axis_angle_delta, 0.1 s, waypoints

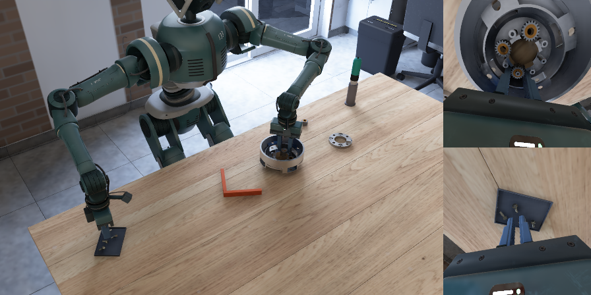R 350 -599 36, 0 0 -100, 97 -25 0, 11. L 412 124 33, 0 0 -100, -86 -52 0, 26. Base. Camera 1354 -945 1130, -61 50 -61, 64 77 -2

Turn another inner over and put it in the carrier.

right position: 0.0 0.0 0.0; rotation: 0.86 -0.45 0.22 0.2
left position: 0.0 0.0 -0.4; rotation: -0.02 -0.04 -1.00 0.9; gripper: 1.6
base: 0.0 -0.1 0.0
